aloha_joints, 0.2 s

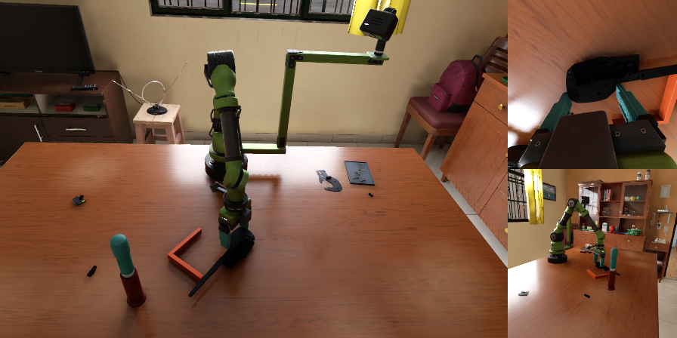R joints 5 27 12 114 -20 46 -53, 378 34 40, -1 0 -100, 80 -59 0, 85. Camera 1037 26 797, -79 7 -61, 4 100 5
[0.084, 0.471, 0.206, 1.997, -0.354, 0.804, -0.932, 0.90]

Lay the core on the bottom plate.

[0.080, 0.477, 0.204, 1.997, -0.354, 0.793, -0.924, 0.79]
